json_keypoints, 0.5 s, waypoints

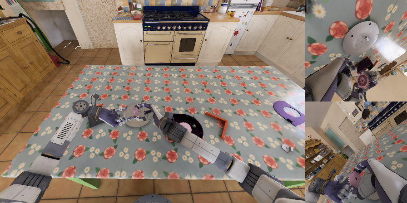R 499 82 905, 8 98 -18, 100 -8 2, 46, tips 15 18 124, 24 79 126, 6 80 125, -10 43 56, -22 42 51. L 502 126 891, -1 -97 26, 1 26 97, 41, tips 15 -9 117, 15 -85 118, 6 -44 74, -10 -40 66, -21 -39 59. Base. Camera 130 0 1379, 69 0 -73, 0 -100 0
{"right": {"points": [489.1, -35.4, 926.1, 465.6, 84.9, 904.2, 531.7, 79.7, 905.7], "thumb": [15.3, 17.8, 124.2], "index": [23.5, 78.7, 125.6], "middle": [6.2, 79.6, 124.9], "ring": [-10.4, 43.1, 56.1], "little": [-21.8, 42.1, 50.8]}, "left": {"points": [504.0, 242.4, 859.8, 502.5, 134.2, 920.0, 502.1, 118.6, 861.3], "thumb": [14.8, -8.7, 116.9], "index": [15.0, -85.1, 117.8], "middle": [6.3, -43.9, 73.8], "ring": [-9.7, -39.9, 66.2], "little": [-21.3, -39.3, 59.3]}, "base": [0.0, 0.0, 0.000]}

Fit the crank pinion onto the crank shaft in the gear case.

{"right": {"points": [493.2, -101.2, 957.5, 467.3, 0.2, 893.2, 518.7, 1.0, 894.5], "thumb": [16.0, 30.7, 122.3], "index": [23.5, 72.7, 124.3], "middle": [5.9, 73.0, 123.6], "ring": [-10.2, 43.0, 56.0], "little": [-21.3, 42.1, 50.7]}, "left": {"points": [531.8, 291.8, 919.4, 497.1, 175.3, 942.9, 519.6, 173.2, 886.2], "thumb": [14.7, -8.6, 116.9], "index": [14.7, -84.7, 117.7], "middle": [6.3, -44.0, 73.7], "ring": [-9.7, -40.0, 65.7], "little": [-21.2, -39.3, 59.3]}, "base": [0.0, 0.2, 0.000]}
